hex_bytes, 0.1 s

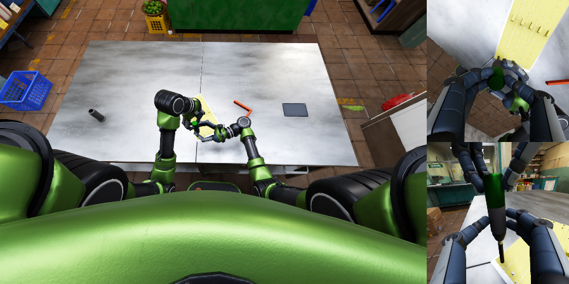R -79 690 336, -98 2 22, 22 -2 98, 26, tips 0 -22 146, 12 21 147, -12 21 147. L -88 628 340, 0 100 0, 74 0 67, 18, tips 0 17 142, 12 -16 144, -12 -20 145. Base. Camera 1577, 0 93 36, 100 0 0

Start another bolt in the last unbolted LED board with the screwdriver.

800800800800800800EEE80085C7CA8007B07D98007B07E7800800800800800800F8F800800800800800800800800800800800800
